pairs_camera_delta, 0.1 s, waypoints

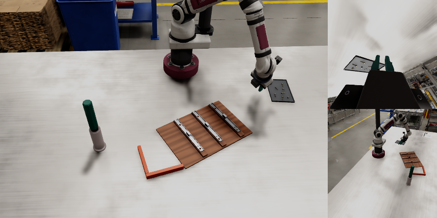R 411 -96 1195, 22 24 95, -59 -74 32, 15. Camera 1591, 0 -70 -72

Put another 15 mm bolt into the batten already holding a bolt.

position x=+49 y=-21 z=+6 rotation rx=+4.4 ry=+14.5 rz=-4.9
